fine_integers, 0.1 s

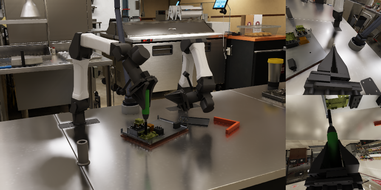R 429 -100 927, 56 29 -78, -47 88 0, 30. L 222 110 891, -28 -93 -25, -96 29 0, 1. Camera 1538 -589 1307, -89 38 -26, 40 92 -2
42886,-9975,92736,-5954,24009,2066,3038,22232,10993,89097,11358,-15428,8870,143

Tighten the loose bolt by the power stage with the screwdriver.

43018,-10039,92380,-5960,24087,2027,2038,22250,11007,89096,11362,-15446,8881,0
